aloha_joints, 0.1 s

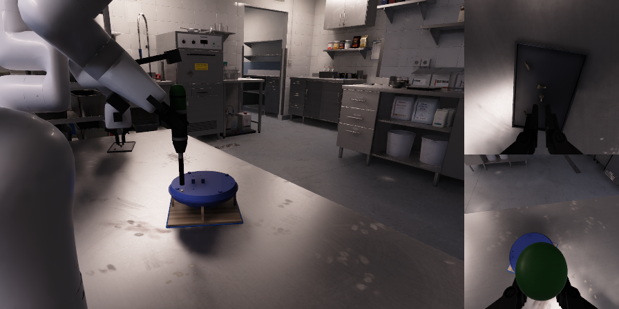R joints 51 -24 15 148 -49 53 -74, 323 -43 237, 70 -11 -70, -16 -99 -1, 33. L joints -67 13 21 136 -7 33 37, 360 634 43, -1 -3 -100, 97 -23 -1, 10. Camera 101 -587 343, 54 79 -30, 83 -56 1
[-1.175, 0.229, 0.371, 2.376, -0.129, 0.583, 0.639, 0.11, 0.892, -0.423, 0.268, 2.589, -0.860, 0.931, -1.300, 0.37]

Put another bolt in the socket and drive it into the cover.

[-1.175, 0.244, 0.367, 2.374, -0.141, 0.571, 0.624, 0.11, 0.893, -0.424, 0.269, 2.588, -0.859, 0.934, -1.300, 0.00]
